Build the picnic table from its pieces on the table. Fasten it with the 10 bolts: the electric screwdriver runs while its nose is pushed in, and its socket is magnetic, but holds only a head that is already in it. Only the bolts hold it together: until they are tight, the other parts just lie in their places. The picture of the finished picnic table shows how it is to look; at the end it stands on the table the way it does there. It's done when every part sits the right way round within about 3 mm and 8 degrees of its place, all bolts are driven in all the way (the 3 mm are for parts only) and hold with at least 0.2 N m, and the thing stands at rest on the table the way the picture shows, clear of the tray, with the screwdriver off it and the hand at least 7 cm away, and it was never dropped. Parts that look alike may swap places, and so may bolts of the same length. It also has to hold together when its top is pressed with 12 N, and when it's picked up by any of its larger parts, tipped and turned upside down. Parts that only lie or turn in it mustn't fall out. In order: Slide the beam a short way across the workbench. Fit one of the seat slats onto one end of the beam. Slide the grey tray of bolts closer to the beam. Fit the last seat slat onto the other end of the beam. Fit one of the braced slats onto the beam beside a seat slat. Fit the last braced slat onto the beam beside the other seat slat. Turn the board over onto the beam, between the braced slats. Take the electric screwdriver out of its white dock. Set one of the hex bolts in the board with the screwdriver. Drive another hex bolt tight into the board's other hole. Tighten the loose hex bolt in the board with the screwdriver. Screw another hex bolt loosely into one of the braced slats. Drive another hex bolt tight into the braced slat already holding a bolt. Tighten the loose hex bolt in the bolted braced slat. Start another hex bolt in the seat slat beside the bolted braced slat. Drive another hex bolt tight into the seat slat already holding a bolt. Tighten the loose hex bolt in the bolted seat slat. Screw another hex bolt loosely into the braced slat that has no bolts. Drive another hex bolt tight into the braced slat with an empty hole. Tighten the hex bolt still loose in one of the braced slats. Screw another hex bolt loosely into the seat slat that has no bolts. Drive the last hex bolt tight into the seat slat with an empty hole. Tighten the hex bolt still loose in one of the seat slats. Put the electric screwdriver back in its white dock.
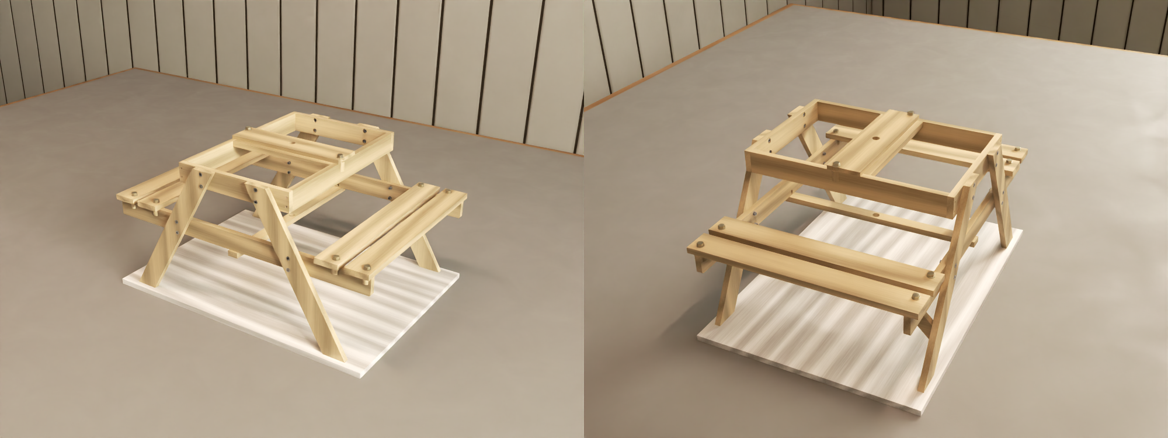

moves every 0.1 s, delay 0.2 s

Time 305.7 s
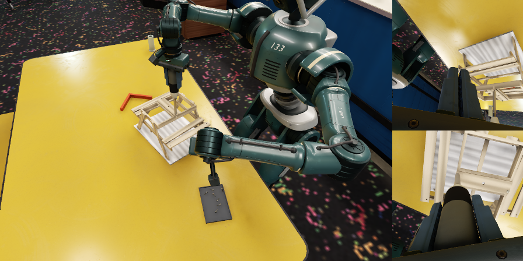C545 R476642455499600500410500543036e479600529 L510654382509581558401500515001e580613342

R498500500501536500500
R499500499501537500500e501494498
R500500498501536500500
R502500499501533501500
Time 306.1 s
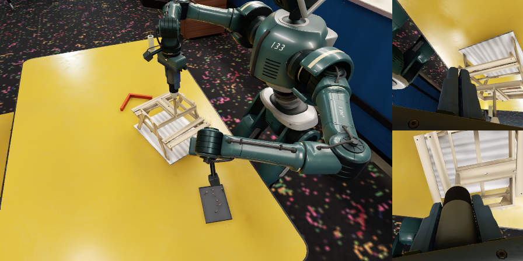C545 R476642455501600499439501579036e479599530 L510654382509581558401500515001e580613342

R502500499500527501500
R501500501500515500500
R499500501
hold
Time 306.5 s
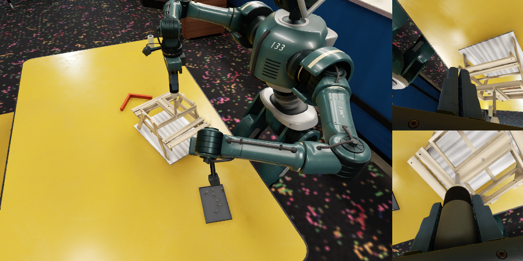C545 R477642455499600500478500598036e479597529 L510654382509581558401500515001e580613342

hold
R500500501500500500500
hold
hold
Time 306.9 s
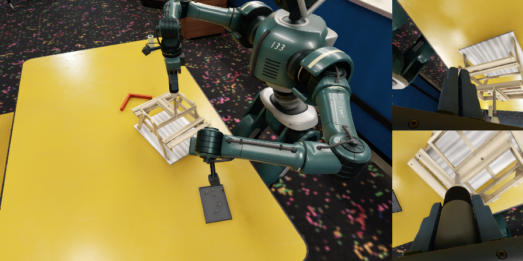C545 R476642455500600500480500598036e479598529 L510654382509581558401500515001e580613342

hold
R500501500
R500502500
R500504500
R500505500
R500505500
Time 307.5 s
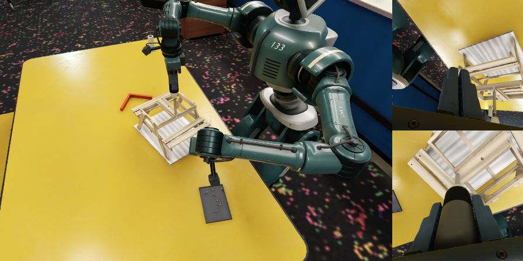C545 R477643455500600500480500598036e479598530 L510654382509581558401500515001e580613342

hold
hold
hold
hold
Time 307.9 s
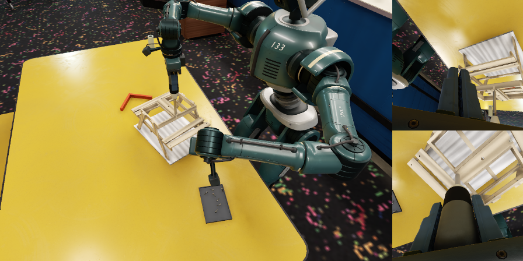C545 R477643455500600500480500598036e479598530 L510654382509581558401500515001e580613342

R500504500
hold
hold
hold
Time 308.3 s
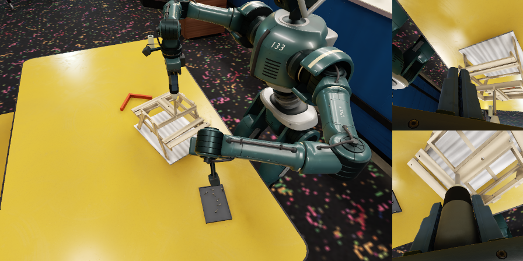C545 R477643455500600500480500598036e479598529 L510654382509581558401500515001e580613342

hold
hold
hold
R500504500
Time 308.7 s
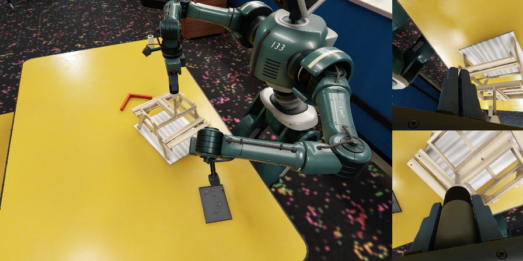C545 R477643455500600500480500598036e479598529 L510654382509581558401500515001e580613342

hold
hold
hold
hold
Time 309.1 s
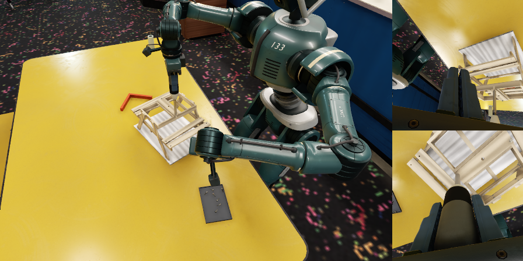C545 R477643455500600500480500598036e479598529 L510654382509581558401500515001e580613342

R500504500
hold
hold
hold
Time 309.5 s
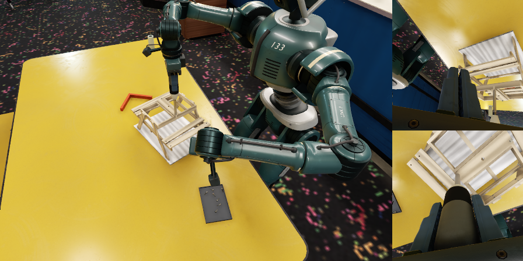C545 R477644455500600500480500598036e479598529 L510654382509581558401500515001e580613342

R499504501
hold
R500503500
hold
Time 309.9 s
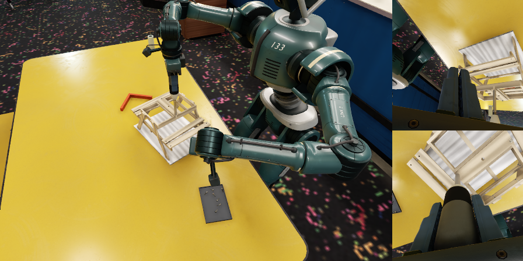C545 R476644455500600499480501598036e479599530 L510654382509581558401500515001e580613342

hold
R500504500
hold
hold
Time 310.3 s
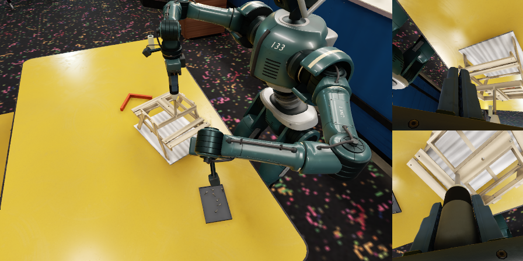C545 R477644455500600500480500598036e479599529 L510654382509581558401500515001e580613342

hold
hold
hold
R500504500
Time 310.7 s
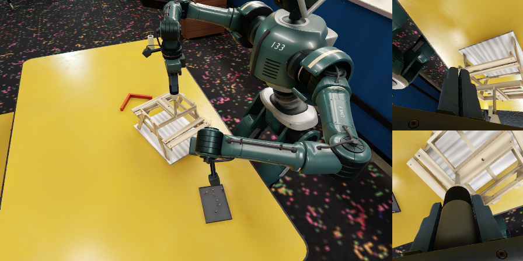C545 R477644455500600500479500598036e479599529 L510654382509581558401500515001e580613342

hold
hold
R500504500
hold
R500505501
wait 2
R500504500
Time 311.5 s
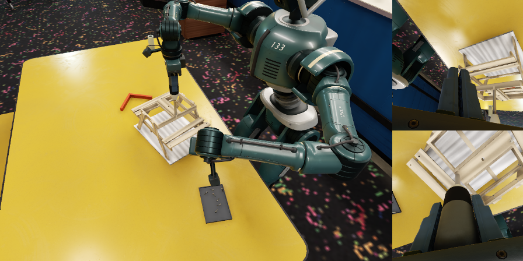C545 R477644455500600500480500598036e479599530 L510654382509581558401500515001e580613342

hold
hold
hold
hold
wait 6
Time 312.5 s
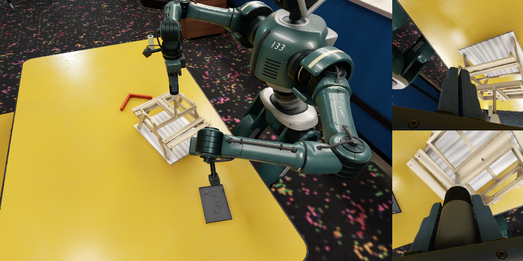C545 R477644455500600500480500598036e479599530 L510654382509581558401500515001e580613342

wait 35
R500501501
R501498501
R502497504498500500500
R502499509494500501500e503500522
R502501515489500501500
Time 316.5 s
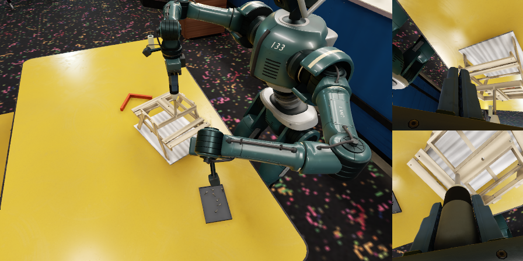C545 R477644455500600499480500598036e479598530 L510654382509581558401500515001e580613342

R503501518486500501500
R503503518486500502500
R502504518486500502500
R502504516487500502500
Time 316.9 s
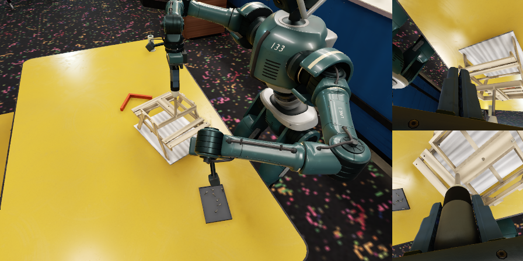C545 R477644461497599483480516597036e481601544 L510654382509581558401500515001e580613342

R502504514489500502500
R502503509493500501500
R501500505
R501496503
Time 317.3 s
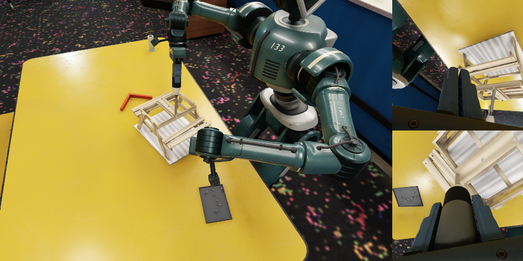C545 R479646468494593463478535591036e487607562 L510654382509581558401500515001e580613342

R501491504
R502485503499500500500 L498499507
R503480502498500501500 L493499516
R508476497495500501500 L486499527
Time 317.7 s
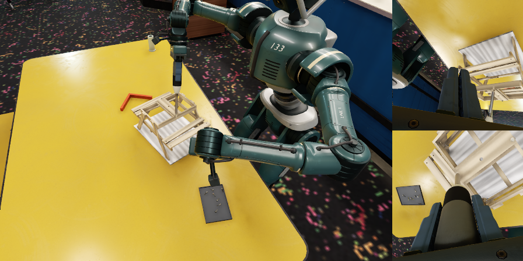C545 R479645470494592462479536591036e489607564 L510654382509581558401501515001e580613342

R514474488491500501500 L481499536
R516474482488500502500e501492501 L478498542
R516476481488500502500 L477498543
R516476481488500502500 L477499542
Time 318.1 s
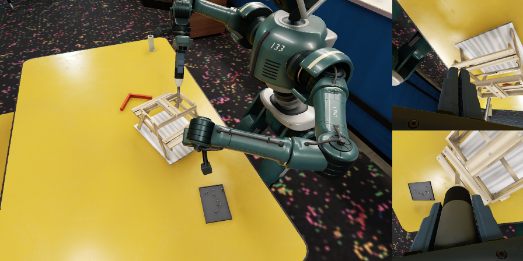C545 R482635468493589455478543588036e489605565 L504653393510581558401501515001e572613344

R517476479488500502500 L478499541
R516477479489500502500 L482495537
R514480482490500502500 L489491532
R511485487492500501500 L494490523
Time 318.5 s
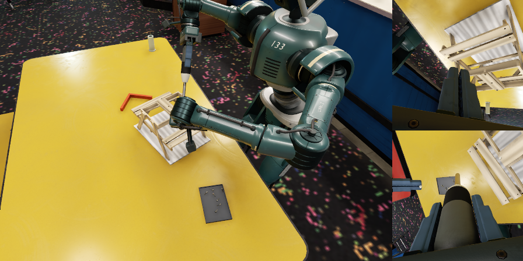C545 R491624459490578438477559578036e488602563 L493652414510581558401501515001e556612352

R508490492495500500500 L498492514
R504494495497500500500 L500495507
R501497498 L501497502
hold
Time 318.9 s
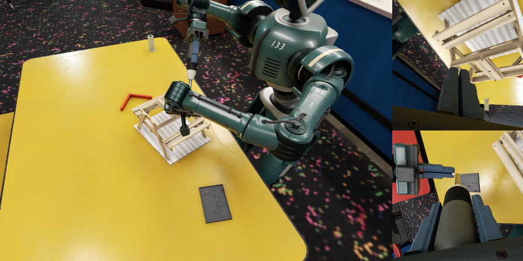C545 R495619454489572431476565572036e488601561 L490649422509581558401500515001e552611355

hold
hold
hold
hold
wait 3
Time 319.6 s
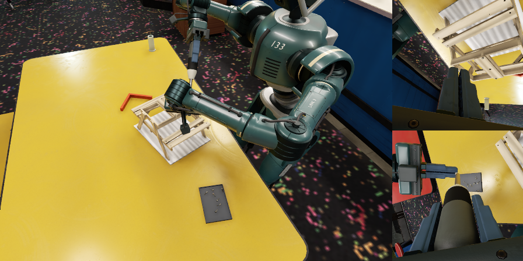C545 R495618453489571431476566571036e488601561 L491648422509581558401500515001e552611355

hold
L500498503
L500496506
L500495507
L500495505
L500496503
R500499500499499501500 L500498502
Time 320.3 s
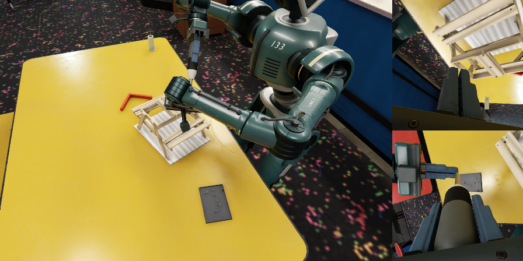C545 R495618453489571431476566571036e488601561 L491647425509581558401500515001e551610355

R500499500500494506500 L501498502
R500499500502486514500 L501498503
R500499500503480520500 L501498502
R500500500504476524500 L502499502
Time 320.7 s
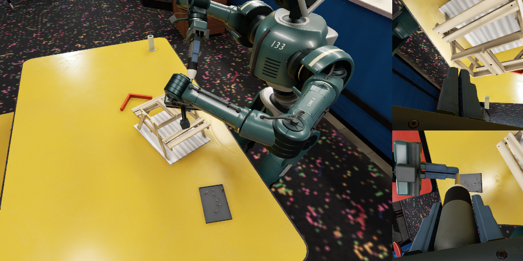C545 R495618453489571430471565570036e488601562 L491646425509581558401500515001e551610356

R500500500504474526500 L501499502
R500499500504474526500 L500500501
R500499500504476524500 L499500501
R500499499503479521500 L498499500
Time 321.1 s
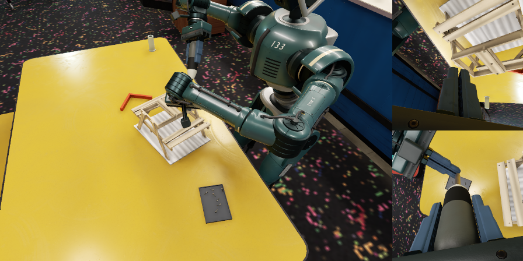C545 R495618454490571430430545556036e487602561 L491645426509581558401500515001e551609356

R500499499501491508500 L499499499
R501499499498508492500e501497500 L500498499
R501500500497519481500 L502499499500500500500
R501500500496524476500 L503499500
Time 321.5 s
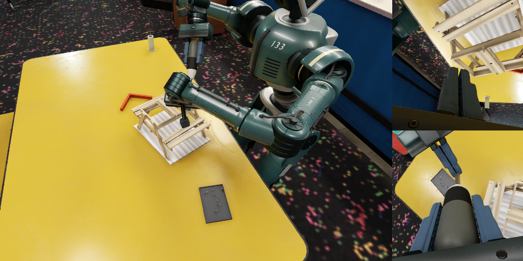C545 R494618453489571430409521535036e487603561 L490645426509581558401500515001e550609356

R500500500496526474500 L502500501
R499500500496526474500 L500501502
R499500500496525477500 L499501502
R500499500496522480500 L498500502
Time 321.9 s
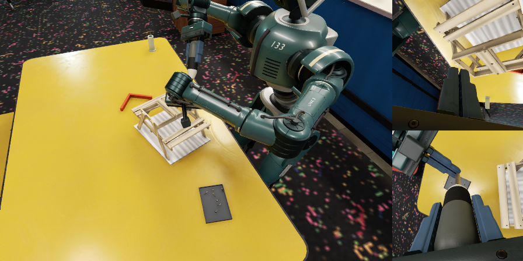C545 R495618453490571430442553562036e487602561 L491645426509581558401500515001e551610356

R500499500497514486500 L499499500
R501499499498506494500 L500499499
Re501497501 L501499499
hold
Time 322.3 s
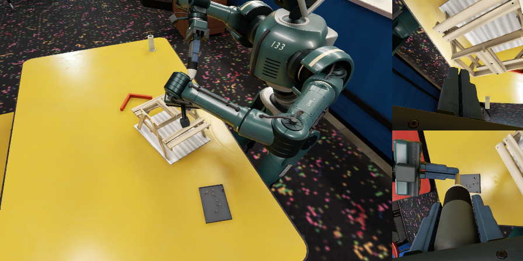C545 R495618454489571430475566571036e487602561 L491645426509581558401501515001e550610356

hold
hold
hold
hold
hold
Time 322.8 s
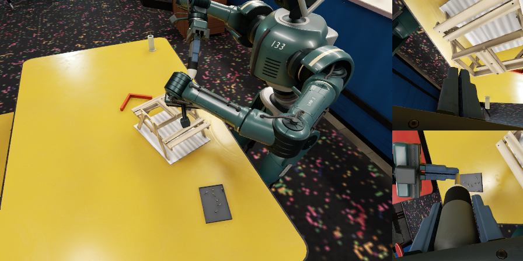C545 R495618453489571430476566571036e488601561 L491645426509581558401500515001e550609356

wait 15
L500501500500500500514
L500501500500500500508
hold
L500500500
R500499501
R498497508501500500500 L500507494
R496494518504499500500 L499516485499499499500
